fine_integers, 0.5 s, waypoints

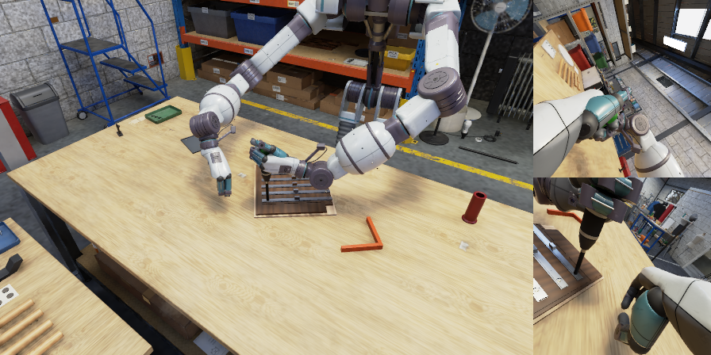R 824 -292 60, 1 0 -100, 69 72 1, 1, tips 24 43 133, 27 73 135, 9 55 93. L 719 -212 228, -36 -91 22, -93 35 -7, 0, tips 85 -117 98, 31 -59 102, 7 -50 90. Base. Camera 1591 313 844, -70 -39 -60, -47 88 -3
82427,-29177,5975,11706,29106,69,81,2398,4280,13310,2692,7342,13490,875,5460,9295,71912,-21246,22818,7599,-12145,10587,0,8511,-11701,9841,3126,-5868,10195,670,-5016,9036,0,0,0

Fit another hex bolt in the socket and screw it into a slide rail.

82456,-29196,5943,11707,29109,69,86,2404,4287,13311,2692,7342,13484,875,5465,9311,71813,-21106,22777,7562,-12033,10609,0,8323,-11789,9871,3135,-5886,9872,671,-5170,8576,-5,0,-2
